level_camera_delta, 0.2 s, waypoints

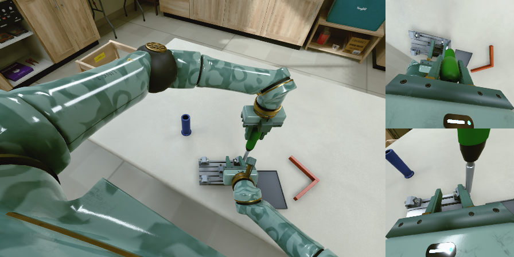R 161 657 358, 0 46 89, 100 -1 0, 39. L 202 507 365, 1 100 0, 100 -1 0, 36. Base. Camera 718, 0 79 61, 100 0 0

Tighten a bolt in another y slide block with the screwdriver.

R501503499499500500500 L500502501499500501490 B500501500
